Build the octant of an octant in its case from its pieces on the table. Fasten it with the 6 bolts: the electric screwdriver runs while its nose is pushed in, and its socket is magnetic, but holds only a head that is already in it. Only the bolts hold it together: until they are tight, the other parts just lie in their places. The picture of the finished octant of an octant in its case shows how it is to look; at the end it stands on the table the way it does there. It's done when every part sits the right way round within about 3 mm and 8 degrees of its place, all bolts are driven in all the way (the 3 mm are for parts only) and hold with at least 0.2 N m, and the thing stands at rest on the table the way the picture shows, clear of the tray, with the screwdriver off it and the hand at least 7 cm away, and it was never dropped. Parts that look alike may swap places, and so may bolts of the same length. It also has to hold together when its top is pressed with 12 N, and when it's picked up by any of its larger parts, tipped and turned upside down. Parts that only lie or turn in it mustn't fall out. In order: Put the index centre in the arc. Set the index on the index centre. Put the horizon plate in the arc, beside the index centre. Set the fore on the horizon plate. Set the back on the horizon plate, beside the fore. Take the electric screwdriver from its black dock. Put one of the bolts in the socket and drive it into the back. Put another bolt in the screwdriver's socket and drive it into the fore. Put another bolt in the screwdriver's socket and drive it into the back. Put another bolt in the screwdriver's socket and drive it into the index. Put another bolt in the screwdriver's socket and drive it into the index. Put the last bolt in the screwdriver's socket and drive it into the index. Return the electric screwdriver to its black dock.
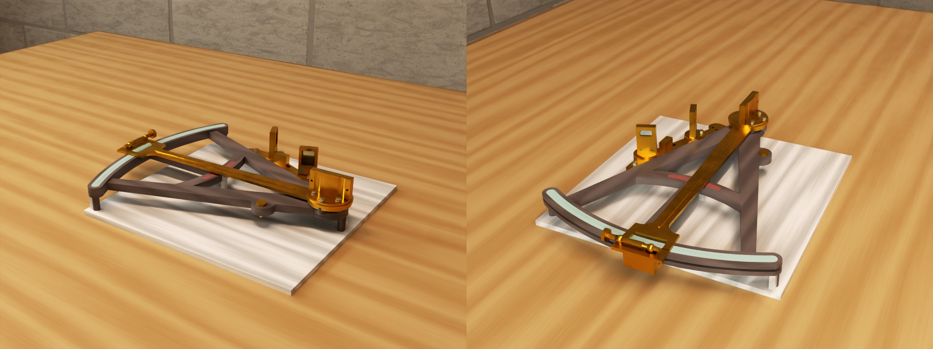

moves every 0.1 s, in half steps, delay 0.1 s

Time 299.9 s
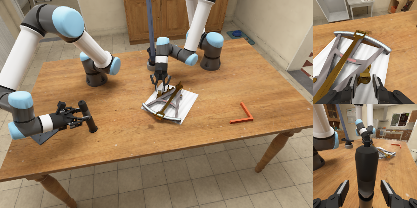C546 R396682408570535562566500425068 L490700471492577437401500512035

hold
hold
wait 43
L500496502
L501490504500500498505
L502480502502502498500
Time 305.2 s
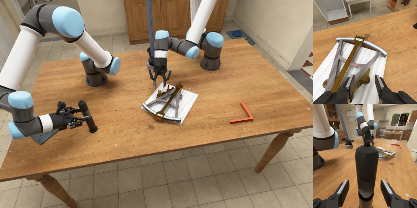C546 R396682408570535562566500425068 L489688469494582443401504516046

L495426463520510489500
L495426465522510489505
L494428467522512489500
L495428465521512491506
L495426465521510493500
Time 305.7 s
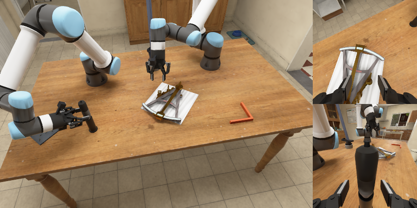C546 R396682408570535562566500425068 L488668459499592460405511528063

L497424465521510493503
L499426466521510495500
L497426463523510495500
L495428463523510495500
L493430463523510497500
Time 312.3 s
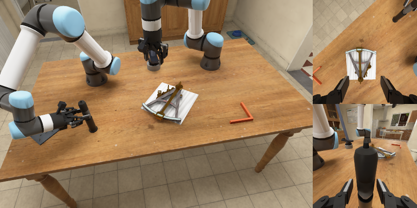C546 R397682408570535562566500425052 L485626439501600501413500549068

R511504510
R509504509500500500460
R505502505500500500460
R502500500500500500460
R500500500500500500490
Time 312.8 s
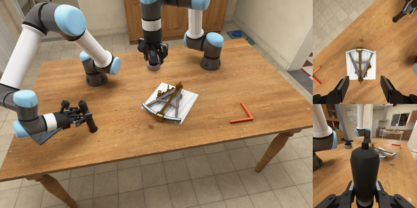C546 R399683410571535562566499425037 L485626439501600501413500549068

R500500500500500500490
R500500500500500500490
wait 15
R500494500
R500486500
R500472500
R500458498
R500442498
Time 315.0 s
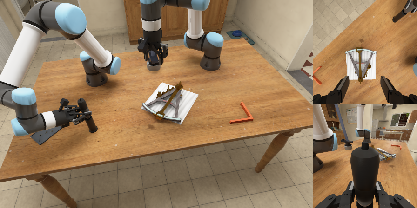C546 R399678410570535562566499425037 L485626439501600501413500549068

R500432500
R502424500 L500496500
R504422503 L500490500
R513424510500496498500 L492486497
R524430515500494498500 L482484496
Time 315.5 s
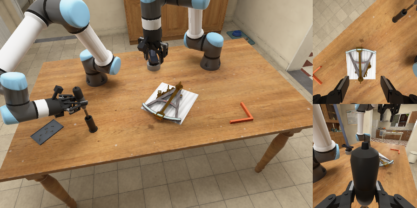C546 R400659410570536562566499425037 L484625439501600501413500549068

R541440522502492500500 L471482494
R557448528502490500500 L457478492
R570460534500488500500 L441484490
R576472535500488500500 L433490487
R581486539500488498500 L427496486500500500500
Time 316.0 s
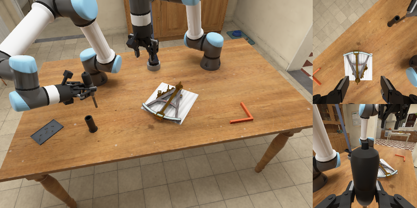C546 R415645418564536568573500432037 L473620436501600501413500549068

R579498543500488498500 L427498486
R577508543500488500500 L423498486
R574514538498488500500 L426498484
R564520531498490500500 L431502487
R553524523500492500500 L441504488
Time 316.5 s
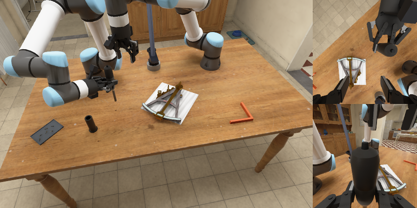C546 R436646429555536576581499441037 L452619432501600501413501549068

R536520517500494500500 L455508490
R521512511 L469512494
R509506505 L480512497
L492512497
R500498498500500500500 L498508498
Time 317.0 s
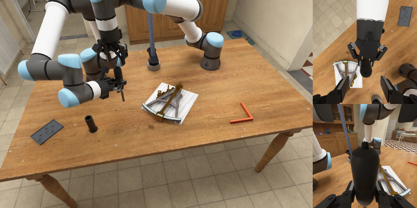C546 R444651433552536577583499444037 L443622431501600501413500549068

R498498498
hold
hold
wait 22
L500504502498500500500
L499514504
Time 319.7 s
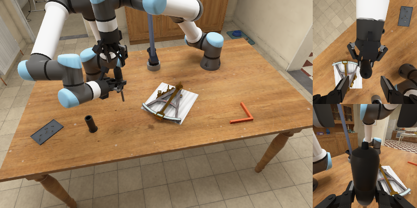C546 R444650433552536578583499444037 L443623430501600501413500549068

L497526504498500502500
L498534502
L498538502498500502500
L500534502
L500526500
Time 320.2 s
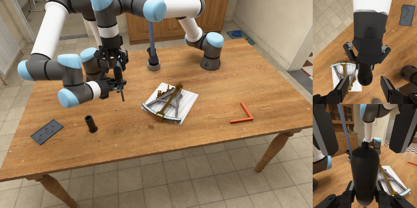C546 R444650433552536578583499444037 L442630431500600499413500548068

L500514500
hold
hold
hold
L500500500498500500484
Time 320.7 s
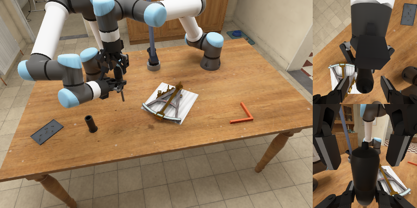C546 R444650433552536578583499444037 L442634431500600499413500548068

L500504498
L498510498500500502500
L498514498
L500512500500500500460
L500506500500500500460
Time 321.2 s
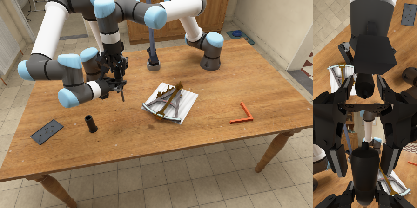C546 R444650433552536578583499444037 L442636431499600498413500548052

R500500500 L500504500500500500490
R500498500 L500502500500500500490
L500500500500500500490
hold
hold
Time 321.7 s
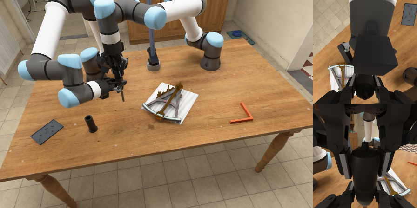C546 R444651433552536578583499445037 L442636431499600498413500549037

L500502500
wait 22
R500498500500500500532
hold
hold
hold
R498500498
R497500494
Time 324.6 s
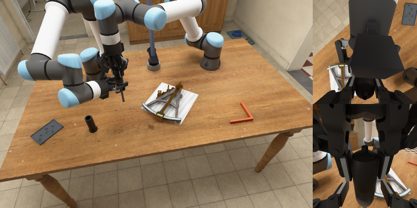C546 R444650433552536578583499445069 L442637431499600498413500549037

R492496487
R485490480
R477490473498500500503 L504496501
R468492465496500499503 L510496503
R458498464492500499492 L520496505
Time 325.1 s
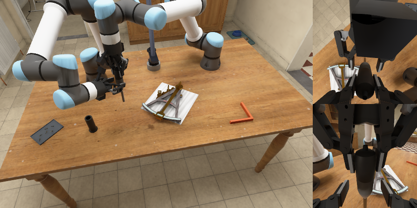C546 R440649428552536577583499444071 L443637431500600498413500549037

R448508467486498498500 L531494508
R437522473480498499484 L543490510
R429534476474498498500 L555488513
R424542480470498500477 L565488515
R420544483467496502500 L573488516502500498500
